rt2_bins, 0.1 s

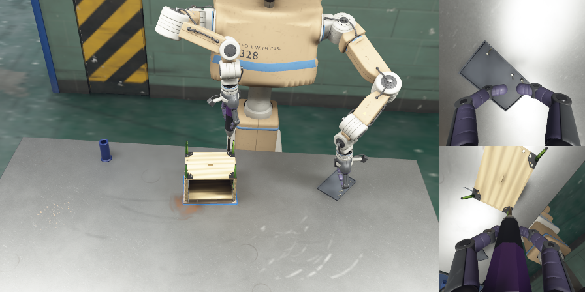R 326 -124 292, -3 4 -100, -87 -49 1, 26, tips 0 -26 145, 0 17 146. L 371 329 50, -1 13 -99, 99 10 0, 13, tips 0 15 130, 0 -15 130. Base. Camera 1726 -138 1416, -75 -1 -66, -4 100 3

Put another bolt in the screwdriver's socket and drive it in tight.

0 129 129 129 128 128 128 233 128 128 128 128 128 128 128 128 128 128 128 128 228 128 128 128 128 128 128 128 128 128
